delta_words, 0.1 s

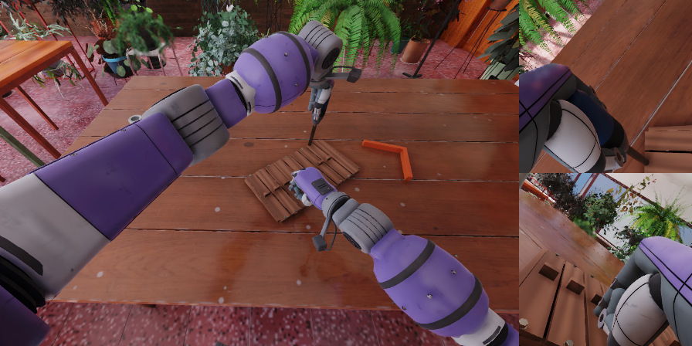R 92 460 331, -26 83 49, -39 -55 73, 0, tips 21 44 81, 17 47 124, 6 44 74, -10 40 66. L 169 344 516, -1 100 -3, -44 -3 -90, 27, tips 19 -27 123, 20 -70 125, 4 -67 124, -12 -68 122. Base. Head 17 50. Camera 480, 0 77 64, 100 0 0

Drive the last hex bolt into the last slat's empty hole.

R down 7 away 1 tipnear 1t500500500i500500499m500500500r500500500 L left 1 down 12 tipnear 1 close 15t498470488i501519494m500503499 B500500500
